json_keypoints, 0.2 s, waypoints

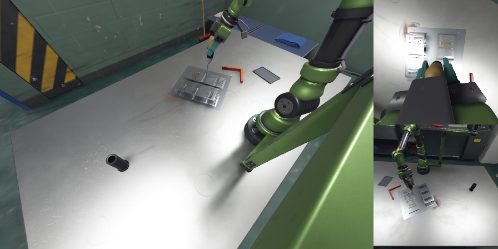R 428 -46 204, 34 25 -91, 63 -78 2, 37. Camera 31 455 531, 39 -35 -85, -66 -75 0
{"arm": {"points": [387.9, -76.8, 312.6, 410.3, -24.1, 203.3, 446.5, -68.7, 204.3]}}

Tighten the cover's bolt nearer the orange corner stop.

{"arm": {"points": [346.4, -72.3, 315.0, 358.4, -19.4, 205.4, 396.6, -47.6, 206.3]}}
